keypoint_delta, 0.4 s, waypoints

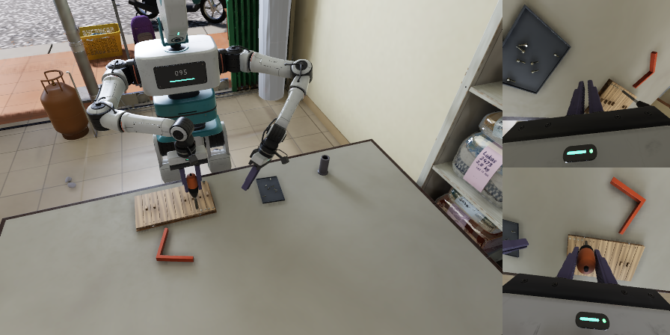R -230 842 848, 0 100 0, -96 0 -29, 38. L -36 934 940, -46 86 -21, -39 -41 -82, 9. Base. Camera 1761, -1 66 75, 100 2 0

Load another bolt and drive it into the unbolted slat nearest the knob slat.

R500499500491499498510499503 L524496483556532520526512538
